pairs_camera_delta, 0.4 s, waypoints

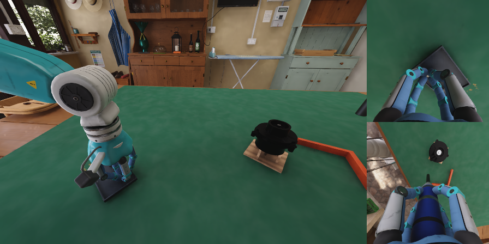R 306 -140 146, 0 85 52, 93 -19 30, 28, tips 0 -21 122, 21 0 122, 0 21 123, -21 0 122. L -151 130 323, 0 85 53, -64 41 -66, 5, tips 0 8 123, 9 0 123, 0 -11 123, -10 0 123. Base. Head 0 32. Camera 297, 0 -85 -53

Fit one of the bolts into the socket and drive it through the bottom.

R: position x=+0 y=-1 z=-1 grip=-15 thumb thumb_x=+1 thumb_y=+29 thumb_z=-19 index index_x=-42 index_y=+3 index_z=-37 middle middle_x=+2 middle_y=-44 middle_z=-39 ring ring_x=+40 ring_y=+3 ring_z=-32 | L: position x=-1 y=+0 z=-1 rotation rx=-0.1 ry=-9.1 rz=-5.6 grip=-5 thumb thumb_x=+0 thumb_y=-5 thumb_z=-3 index index_x=-7 index_y=+0 index_z=-4 middle middle_x=+0 middle_y=+7 middle_z=-3 ring ring_x=+7 ring_y=+0 ring_z=-4 | base forward=+0 left=+0 turn_left=+0.0
